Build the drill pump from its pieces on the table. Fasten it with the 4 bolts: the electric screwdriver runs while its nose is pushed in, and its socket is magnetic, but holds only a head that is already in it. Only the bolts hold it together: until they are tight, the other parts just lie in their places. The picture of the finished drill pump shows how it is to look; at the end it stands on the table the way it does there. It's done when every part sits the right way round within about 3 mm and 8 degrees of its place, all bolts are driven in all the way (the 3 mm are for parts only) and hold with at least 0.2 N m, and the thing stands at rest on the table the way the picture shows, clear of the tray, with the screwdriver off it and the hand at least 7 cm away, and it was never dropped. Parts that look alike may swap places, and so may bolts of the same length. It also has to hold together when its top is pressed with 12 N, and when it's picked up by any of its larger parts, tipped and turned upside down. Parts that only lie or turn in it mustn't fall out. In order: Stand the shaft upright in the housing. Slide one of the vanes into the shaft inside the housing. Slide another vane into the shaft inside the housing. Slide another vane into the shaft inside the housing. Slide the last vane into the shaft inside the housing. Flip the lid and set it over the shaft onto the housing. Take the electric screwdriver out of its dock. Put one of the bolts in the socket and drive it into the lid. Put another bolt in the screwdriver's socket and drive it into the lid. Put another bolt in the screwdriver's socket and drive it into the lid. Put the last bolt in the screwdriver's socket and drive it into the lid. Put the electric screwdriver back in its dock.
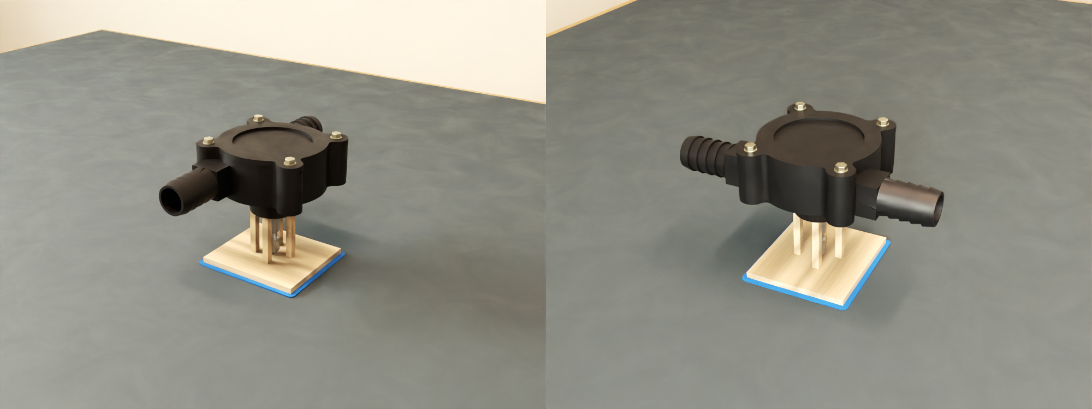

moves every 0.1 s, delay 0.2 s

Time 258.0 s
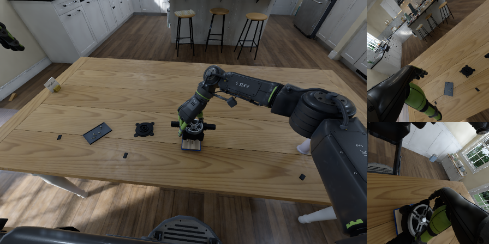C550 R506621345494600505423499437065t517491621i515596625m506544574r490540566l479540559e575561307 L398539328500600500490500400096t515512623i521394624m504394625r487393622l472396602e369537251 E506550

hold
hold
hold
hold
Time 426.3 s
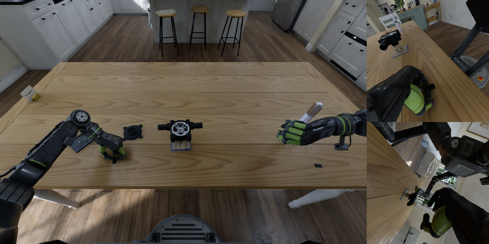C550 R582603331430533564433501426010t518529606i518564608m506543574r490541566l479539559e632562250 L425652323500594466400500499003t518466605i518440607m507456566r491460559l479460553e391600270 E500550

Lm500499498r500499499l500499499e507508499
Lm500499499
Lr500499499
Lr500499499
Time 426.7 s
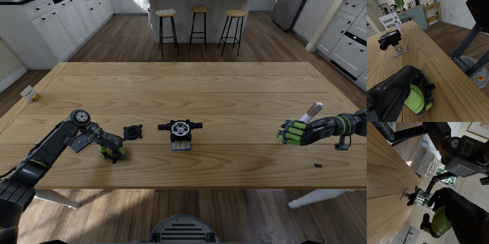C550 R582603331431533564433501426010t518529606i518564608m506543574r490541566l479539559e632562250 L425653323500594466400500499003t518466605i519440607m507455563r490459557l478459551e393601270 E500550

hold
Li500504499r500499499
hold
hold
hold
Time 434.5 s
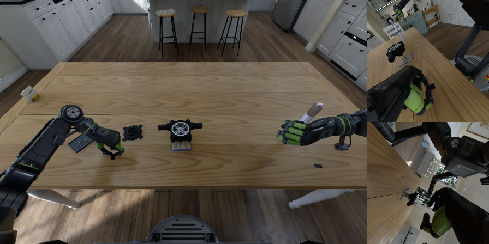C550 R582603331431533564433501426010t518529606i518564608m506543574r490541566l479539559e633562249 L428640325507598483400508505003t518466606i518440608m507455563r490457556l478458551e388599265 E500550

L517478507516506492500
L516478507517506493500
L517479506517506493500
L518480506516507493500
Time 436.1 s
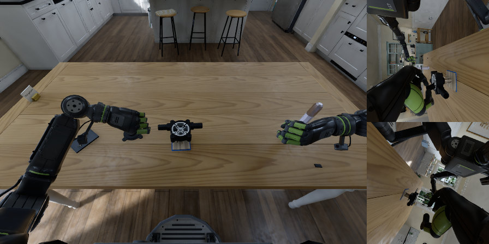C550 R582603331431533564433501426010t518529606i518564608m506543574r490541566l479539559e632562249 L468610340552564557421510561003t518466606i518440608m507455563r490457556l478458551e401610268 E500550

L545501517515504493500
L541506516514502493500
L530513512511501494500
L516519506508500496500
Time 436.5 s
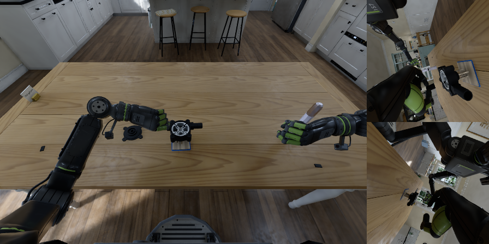C550 R582604331431533564433501426010t518529606i518564608m506543574r490541566l479539559e632562249 L487609348562544565427503568003t518466606i518440608m507455563r490457556l478458551e414615273 E500550

L505520501
L500517499501500499500
L499508499
hold
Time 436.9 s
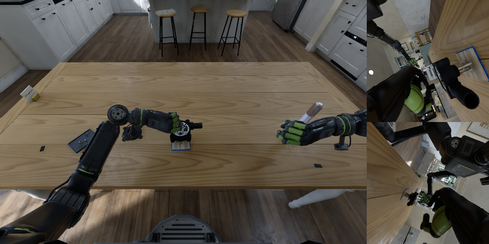C550 R582603331431533564433501426010t518529606i518564608m506543574r490541566l479539559e632562249 L494617350564535569427500568003t518466606i518440608m507455563r490457556l478458551e419619271 E500550

hold
L499499499
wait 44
L500500499
L500503499
L500505499501500499500
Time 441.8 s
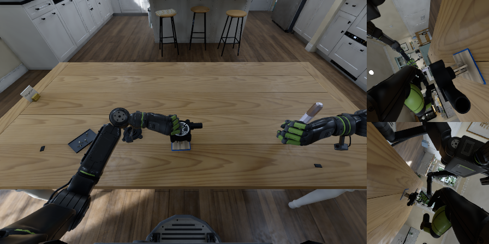C550 R582604331431533564433501426010t518529606i518564608m506543574r490541566l479539559e632562249 L494618351564535568427500568003t518466606i518440608m507455563r490457556l478458551e419619270 E500550

L500505499
L499505499
L499504500
L499504500
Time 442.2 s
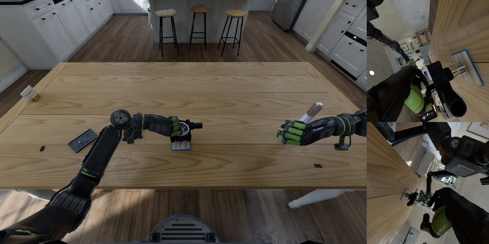C550 R582603331431533564433501426010t518529606i518564608m506543574r490541566l479539559e632562249 L494620350565533569427500568003t518466606i518440608m507455563r490457556l478458551e420620269 E500550

hold
L499501500
L498500500
L497499501
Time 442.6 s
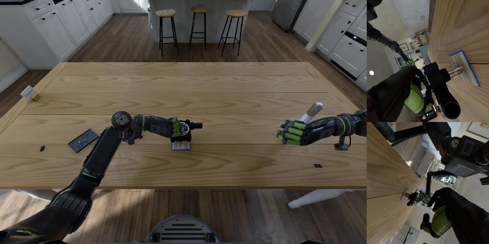C550 R582604331431533564433501426010t518529606i518564608m506543574r490541566l479539559e632562249 L494622351565533569427500568003t518466606i518440608m507455563r490457556l478458551e420620269 E500550

L496498501
L496498502
L496499502
L496499502
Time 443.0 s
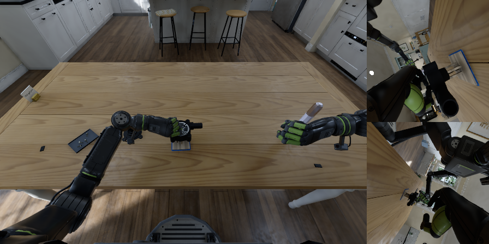C550 R582603331431533564433501426010t518529606i518564608m506543574r490541566l479539559e632562249 L494622351565534569427500569003t518466606i518440608m507455563r490457556l478458551e420620270 E500550

L497499502
L497500501
L498501500
L499501499
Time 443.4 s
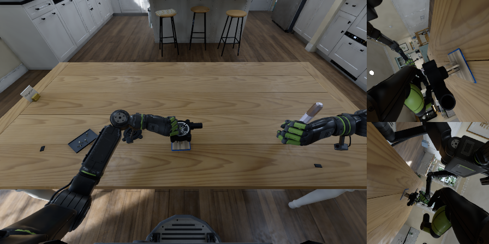C550 R582603331431533564433501426010t518529606i518564608m506543574r490541566l479539559e632562249 L492622353564534569427500568003t518466606i518440608m507455563r490457556l478458551e420619270 E500550

L500500499
L500500499
hold
hold
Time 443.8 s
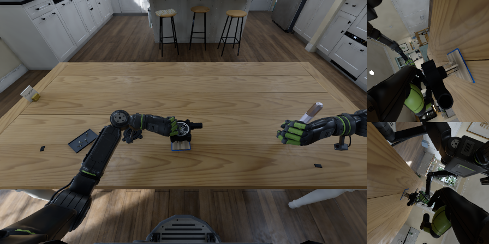C550 R582603331430533564433501426010t518529606i518564608m506543574r490541566l479539559e632562249 L492623353565534569427500568003t518466606i518440608m507455563r490457556l478458551e420619270 E500550

hold
hold
Lt501496498
hold
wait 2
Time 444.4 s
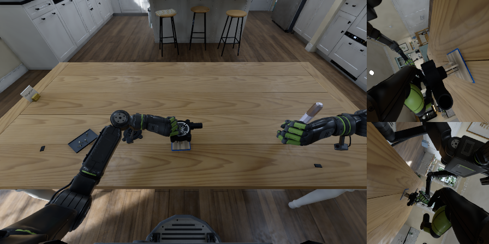C550 R582603331431533564433501426010t518529606i518564608m506543574r490541566l479539559e632562249 L492623353564534569427500568003t518466606i518440607m507455563r490457556l478458551e420620270 E500550

hold
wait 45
R501498498500500499500i500501500
R507497496500500498500
R514498493501500497500 Lt500497499i500503499
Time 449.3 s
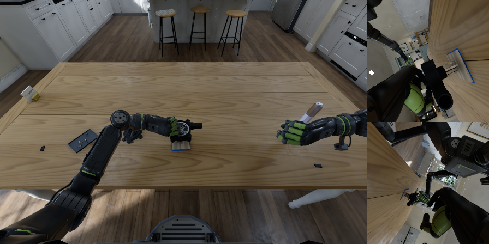C550 R583603331431534564433502426010t518529606i518564608m506543574r490541566l479539559e632562249 L492623353564534569427500568003t518466606i519440607m507455563r490457556l478458551e420619270 E500550

R523503490501500495500 Lt500499500i500501500
R531508487500501493500 Lt500501500i500499500
R537509486500501492500
R541508486500501490500 Lt500501500
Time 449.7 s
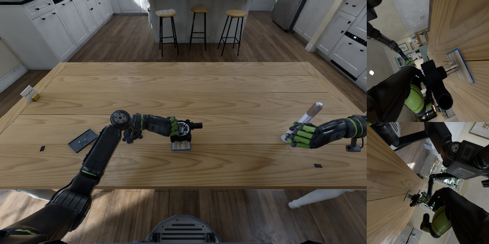C550 R593605327434538564433507427010t518529606i518565608m506543574r490541566l479539559e633559246 L492623353564534569427500569003t518466606i518440608m507455563r490457556l478458551e420620270 E500550

R542508486500501489500 Lt500502500i500498500m500501503r500501502l500501502
R541507486500502489500 Lm500501507r500501504l501502503
R541506487500503488500 Lm500502507r500503505l501502505
R540506488501504488500 Lt499503500i499497500m500500506r500501506l500501504
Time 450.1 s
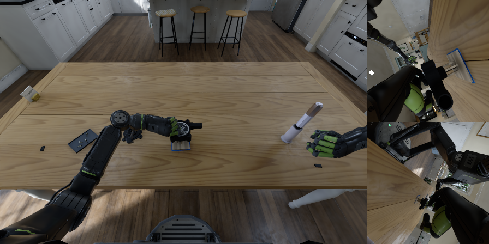C550 R611610321441547566433517428010t518529606i518565608m506543574r490541566l479539559e633555243 L492623353564534569427500568005t518468606i518438608m507456566r490458558l478459553e420620270 E500550

R536506490502505490500 Lm500500505
R530506493502505493500 L499497499r500500504l500500502
R522504495501504495500 L499490500
R513503496 L498483499499500500500r500500502l500500502
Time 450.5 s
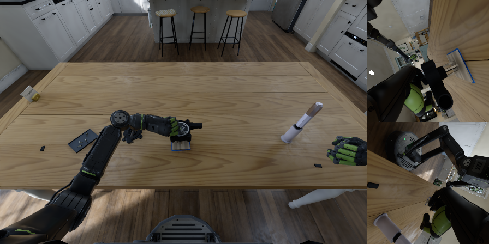C550 R628613318453553571431528433010t518529606i518565608m506543574r490541566l479539559e634553240 L492623353565534569427500568009t517470606i518435608m507457573r490459564l478461557e420619270 E500550

R506501498500501499500 L496477497498498500500l500500502
L491475495496495500500
L483481490492491499500
L475489485489489499500
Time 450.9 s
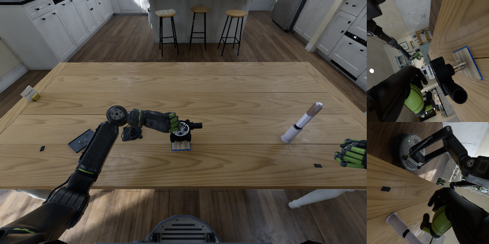C550 R632614317456554571431530434010t518529606i518565608m506543574r490541566l479539559e633553240 L490614352562536570425502566009t517470606i518435608m507457574r490460566l478461559e417618271 E500550

L468495483488488499500
L464497483488487500500
L464498481487487500500
L465498480487488500500
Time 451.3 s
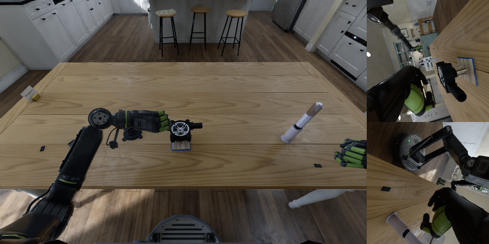C550 R632614317456554571431530434010t518529606i518565608m506543574r490541566l479539559e634553240 L477612346549548573414513549009t517470606i518435608m507457574r490459566l478461559e407617262 E500550

L464497481487488501500
L463496483487488501500
L463495483486489501500
L464494483486489501500
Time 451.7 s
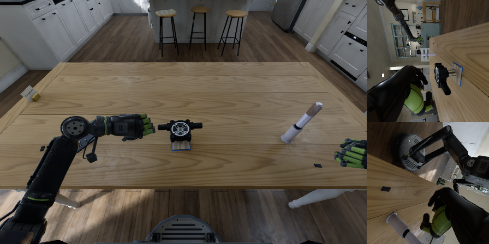C550 R632614317456554572431530434010t518529606i518565608m506543574r490541566l479539559e634553241 L461611337535563570406520529009t517470606i518435608m507457574r490459566l478461559e396614251 E500550

L464493483487488502500
L465493484487488502500e482485482
L466493484487488502500
L467493485487488502500
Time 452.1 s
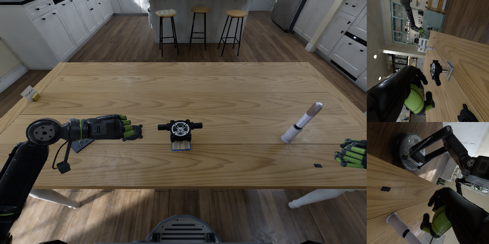C550 R632614317456554572431530434010t518529606i518565608m506543574r490541566l479539559e634553241 L445609330522577560403522508009t517470606i518435608m507457574r490459566l478461559e387607243 E500550

L467494487486488501500
L468494489487488501500
L467493489487488501500
L467492489487488501500
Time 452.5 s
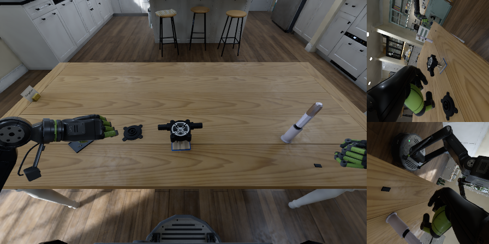C550 R632614317456554572431530434010t518529606i518565608m506543574r490541566l479539559e634553241 L431607323511588547403520485009t517470606i518435608m507457574r490459566l478461559e381599236 E500550

L469493490487488501500
L470494490487487501500
L471495489487487501500
L471496489487488500500
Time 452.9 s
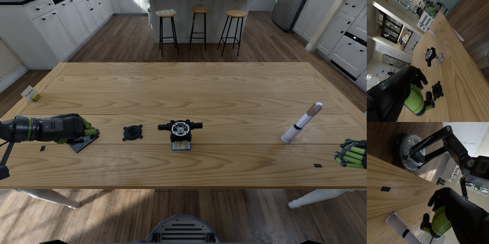C550 R632614317456554572431530434010t518529606i518565608m506543574r490541566l479539559e634553241 L417604318503595530408514464009t517470606i518435608m507457574r490459566l478461559e377593233 E500550

L471498490487487500500
L471499492488487500500
L472499493489489499500
L474499493490491499500
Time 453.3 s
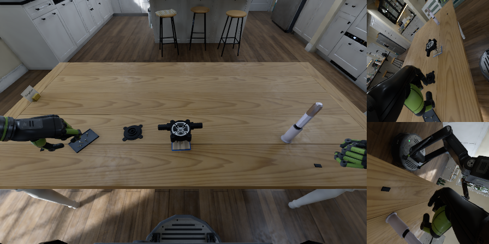C550 R632614317456554572431530434010t518529606i518565608m506543574r490541566l479539559e634553241 L405603313499599512417506445009t517470606i518435608m507457574r490459566l478461559e375589230 E500550

L478499494493493499500
L483499495495495500500
L491499497
hold
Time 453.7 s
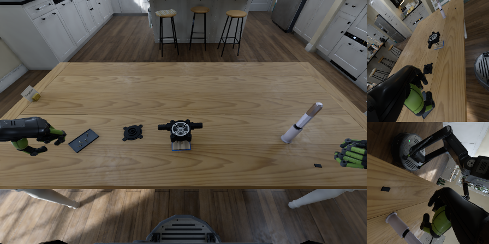C550 R632614317456554572431530434010t518529606i518565608m506543574r490541566l479539559e634553241 L395603309500600501423501436009t517470606i518435608m507457574r490459566l478461559e374587230 E500550

L500500500500500500500
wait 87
L496498501500499501500t500501501
L490497502499496503500
L480501504498494505500
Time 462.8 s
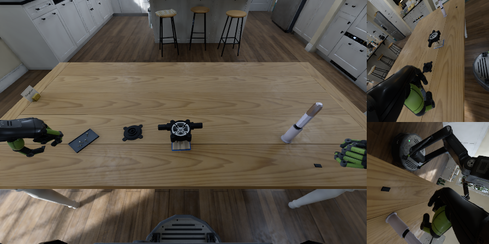C550 R632614317456554572431530434010t518529606i518565608m506543574r490541566l479539559e634553241 L395603309500600500424500435009t517470606i518435608m507457574r490459566l478461559e374587230 E500550

L470510507497492507500
L462518510496489509500
L459521512496488509500
L457522512497488510500
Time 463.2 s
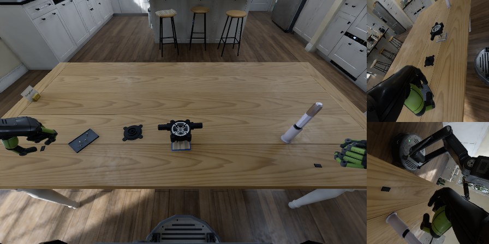C550 R632614317456554572431530434010t518529606i518565608m506543574r490541566l479539559e634553241 L384605311491600496431491428010t517471607i518435608m507457574r490459566l478461559e372584230 E500550

L454524511497488511500
L453525510497487511500
L455523510498487511500
L454521509499487512500
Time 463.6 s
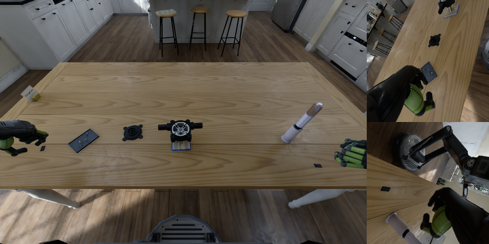C550 R632614317456554572431530434010t518529606i518565608m506543574r490541566l479539559e634553241 L365616316479597487448478418010t517471607i518435608m507457574r490459566l478461559e370579233 E500550

L454519508499488513500e495487508
L457517504499489513500
L460514501500490511500
L467511500501493509500
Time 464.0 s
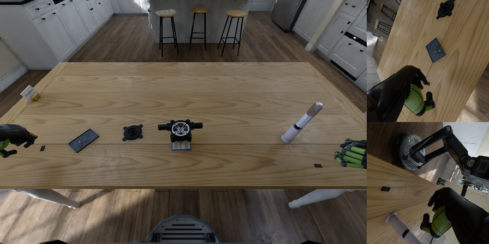C550 R632614317456554571431530434010t518529606i518565608m506543574r490541566l479539559e634553241 L344624319465591479469467411010t517471607i518435608m507457574r490459566l478461559e369573237 E500550

L476508500501496507500
L486505501
L494501501
hold
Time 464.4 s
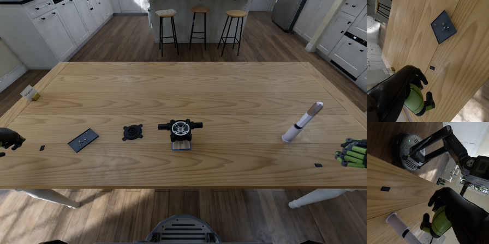C550 R633613317456554572431530434010t518529606i518565608m506543574r490541566l479539559e634553241 L331628318457587475482465408010t517471607i518435608m507457574r490459566l478461559e369573239 E500550

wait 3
L500500500
L500500500500499500500
hold
hold
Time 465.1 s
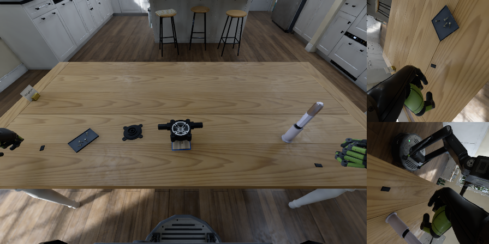C550 R633613317456554572431530434010t518529606i518565608m506543574r490541566l479539559e634553241 L330629319457587476482465408010t517471607i518435608m507457574r490459566l478461559e369573239 E500550

hold
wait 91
L501498500501497499500
L501497501501494497500
L501497502502490496500
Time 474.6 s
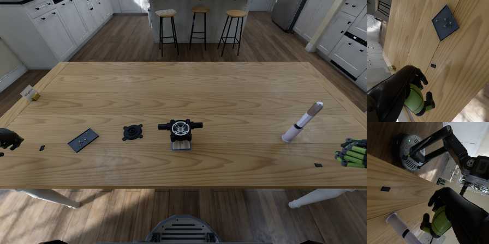C550 R633613317456554572431530434010t518529606i518565608m506543574r490541566l479539559e634553241 L331628319458587475484466407010t517471607i518435608m507457574r490459566l478461559e369573239 E500550

L500498503502487494500
L501500505502485493500
L503501506503484493500
L504502506503484493500
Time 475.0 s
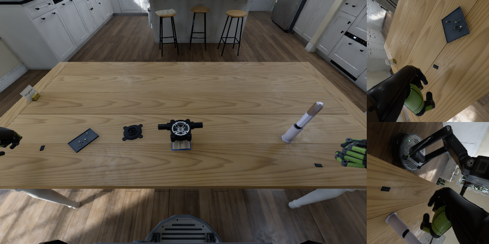C550 R632613317456554572431530434010t518529606i518565608m506543574r490541566l479539559e634553241 L331628320471591471498469405010t517471607i518435608m507457574r490459566l478461559e369575242 E500550

L504502507502484493500
L503503507502484494500
L502503507502484494500
L502505506502483494500
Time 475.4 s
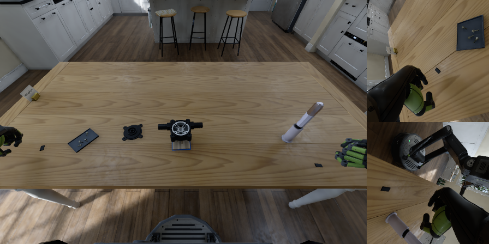C550 R632613317456554572431530434010t518529606i518565608m506543574r490541566l479539559e634553241 L334629323488594469519472406010t517471607i518435608m507457574r490459566l478461559e371578246 E500550

L502504507502483495500
L502504507502483495500
L502503506502483496500
L502504505503483497500
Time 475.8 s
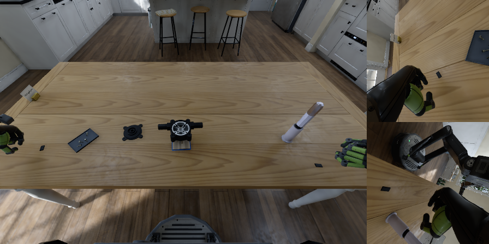C550 R633613317456554572431530434010t518529606i518565608m506543574r490541566l479539559e634553240 L335632326504596471540472413010t517471607i518435608m507457574r490459566l478461559e372581250 E500550

L502505504503483498500
L501504503503483499500
L501503503503482499500
L501502502504482500500
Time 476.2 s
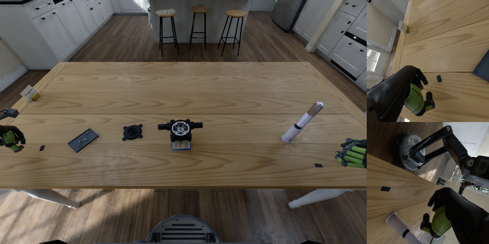C550 R633613317456554572431530434010t518529606i518565608m506543574r490541566l479539559e634553240 L336634328514596478560474425010t517471607i518435608m507457574r490459566l478461559e374583251 E500550

L501502502504483500500
L501502501504483501500
L501502501505483501500
L502502501505483501500
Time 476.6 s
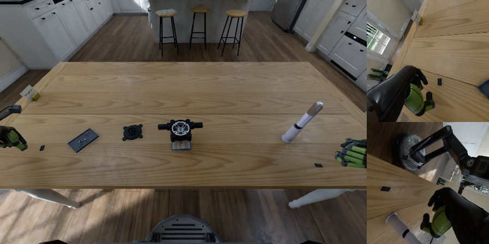C550 R633613317456554572431530434010t518529606i518565608m506543574r490541566l479539559e634553240 L337635330518598488578478442010t517471607i518435608m507457574r490459566l478461559e374586250 E500550

L502502501505483502500
L501502501505483503500
L501502501506483502500
L502503500506483502500
